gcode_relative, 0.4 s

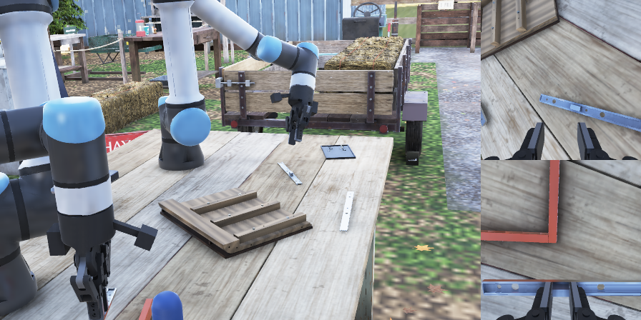R 366 -522 105, -1 -1 -100, 32 -95 1, 17. L 449 409 115, -1 -58 -81, -63 64 -45, 34. Camera 804 -1100 524, -32 90 -30, 95 32 -5

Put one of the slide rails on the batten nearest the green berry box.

T1 G91 G1 X27.2 Y91.1 Z11.8 A-0.2 B-0.2 C-10.9 S0.0
T2 G91 G1 X-0.8 Y-6.5 Z0.5 A7.9 B-13.5 C-24.7 S34.0
